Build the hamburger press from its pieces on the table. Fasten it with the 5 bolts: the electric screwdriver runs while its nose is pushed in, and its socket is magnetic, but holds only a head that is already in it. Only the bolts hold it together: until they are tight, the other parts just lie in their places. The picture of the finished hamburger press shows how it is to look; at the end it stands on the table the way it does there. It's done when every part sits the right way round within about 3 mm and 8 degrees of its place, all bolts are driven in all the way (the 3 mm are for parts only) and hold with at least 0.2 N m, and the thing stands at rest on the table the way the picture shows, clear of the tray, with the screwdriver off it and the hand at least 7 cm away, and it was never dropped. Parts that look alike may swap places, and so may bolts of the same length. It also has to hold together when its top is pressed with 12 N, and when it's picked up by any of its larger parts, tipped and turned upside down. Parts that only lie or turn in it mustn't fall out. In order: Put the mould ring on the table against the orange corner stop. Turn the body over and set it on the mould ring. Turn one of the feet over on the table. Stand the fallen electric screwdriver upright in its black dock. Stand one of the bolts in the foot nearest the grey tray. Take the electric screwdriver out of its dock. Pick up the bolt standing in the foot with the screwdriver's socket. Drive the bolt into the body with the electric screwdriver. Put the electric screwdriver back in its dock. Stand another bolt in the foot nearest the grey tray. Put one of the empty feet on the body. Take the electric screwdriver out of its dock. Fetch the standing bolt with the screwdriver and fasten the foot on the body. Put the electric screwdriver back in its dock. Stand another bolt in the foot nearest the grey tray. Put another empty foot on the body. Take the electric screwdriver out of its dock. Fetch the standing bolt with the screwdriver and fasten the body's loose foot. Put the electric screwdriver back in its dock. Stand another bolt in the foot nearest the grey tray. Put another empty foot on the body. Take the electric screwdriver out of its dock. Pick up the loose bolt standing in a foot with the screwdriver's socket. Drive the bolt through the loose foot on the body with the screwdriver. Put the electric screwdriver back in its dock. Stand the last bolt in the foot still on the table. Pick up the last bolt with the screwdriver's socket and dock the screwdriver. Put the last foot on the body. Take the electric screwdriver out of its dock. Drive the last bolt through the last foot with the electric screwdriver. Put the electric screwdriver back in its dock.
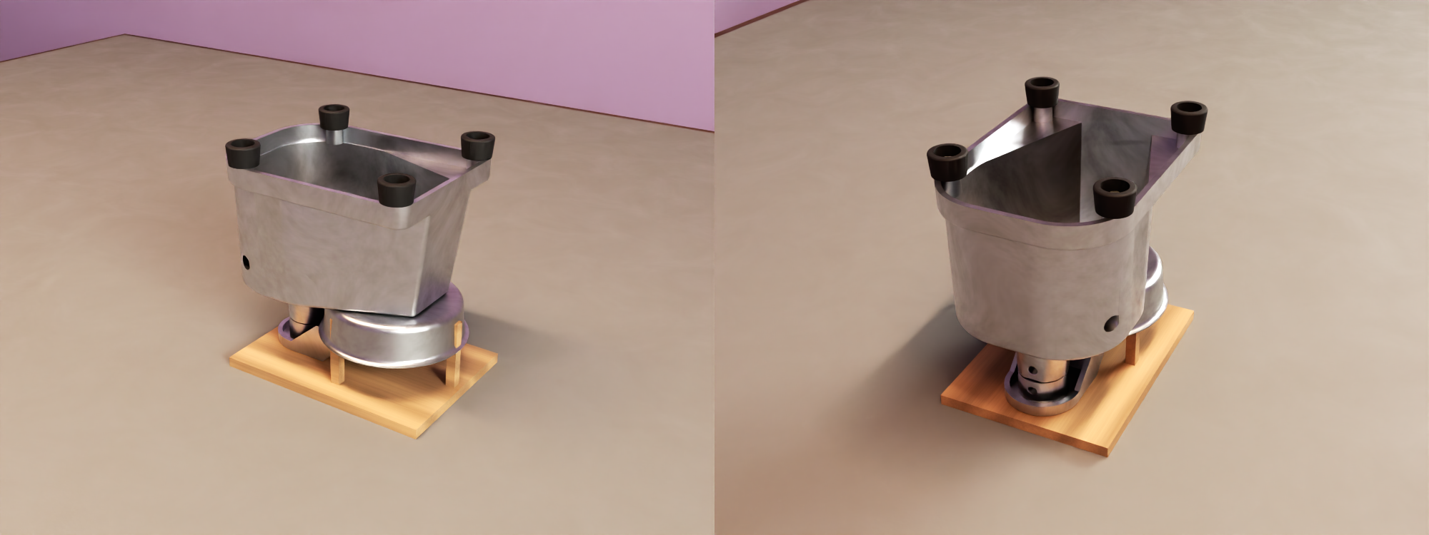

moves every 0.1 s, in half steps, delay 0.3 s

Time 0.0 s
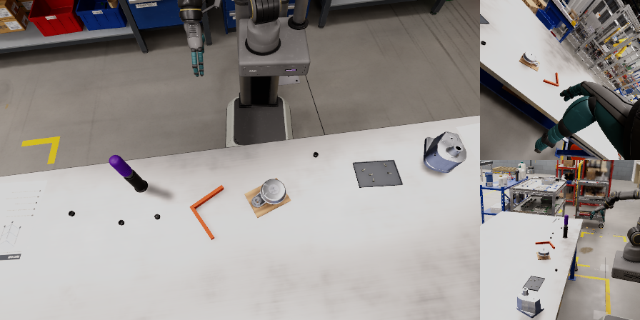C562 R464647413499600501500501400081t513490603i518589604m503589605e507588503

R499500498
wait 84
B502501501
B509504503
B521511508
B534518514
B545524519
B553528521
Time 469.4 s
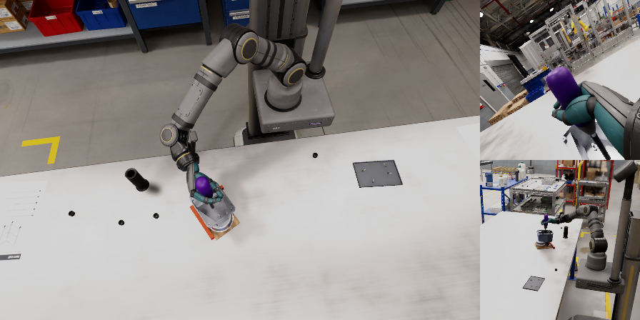C562 R480666310590523464463501407000t513539603i517553604m504541604e496624403

R500502500
R500502500
R500502500
R500502500
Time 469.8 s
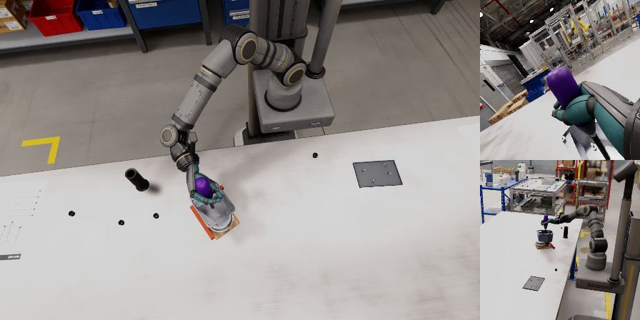C562 R480667309590523464463501407000t513539603i517553604m504541604e495624403

R500502500
hold
R500498500
hold
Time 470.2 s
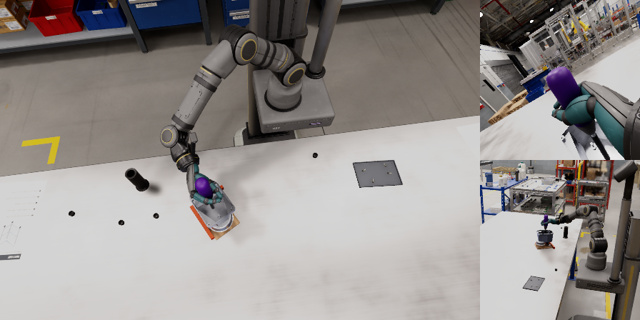C562 R480667310590523464463501407000t513539603i517553604m504541604e495624403

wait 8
R500500500
R500504500500500500500
R499508498
R501512497
R501512497499500498500
hold
hold
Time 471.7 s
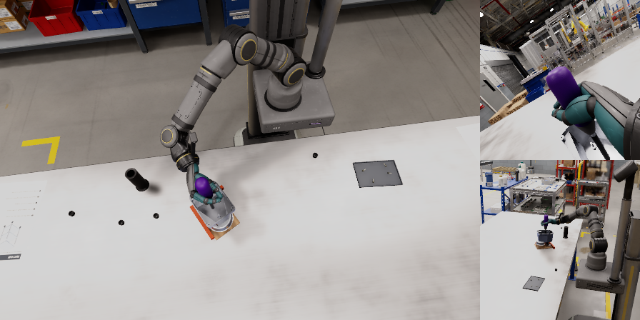C562 R480668310590523464463501407000t514539603i517553604m504541604e495625403

R500506500500500500500
hold
hold
hold
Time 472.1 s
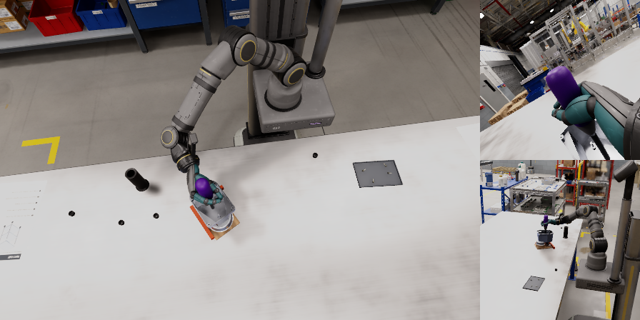C562 R480668309590523464463500407000t514539603i518553604m504541604e495625402

hold
hold
hold
R502504499
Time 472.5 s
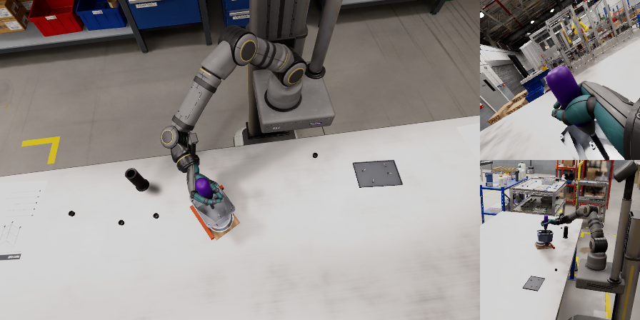C562 R480668310590523464463500407000t514539603i518553604m504541604e495625403

R502498499
R502494499
Rt498504498
hold
